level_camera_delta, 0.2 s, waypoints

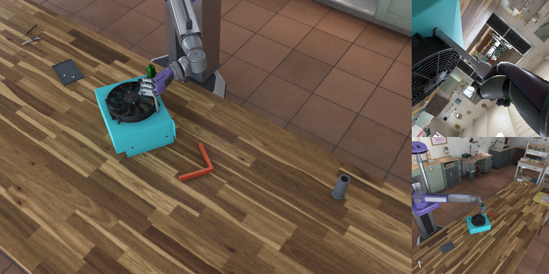R -243 1079 1122, -98 10 17, -16 12 -98, 0, tips 35 65 102, 19 32 74, 5 29 74, -9 26 68, -20 28 64. Base. Camera 1344, 0 77 63, 100 0 0

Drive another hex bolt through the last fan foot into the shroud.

R499502498499500501500t498504498i500499498r500500500l503500493 B500500500
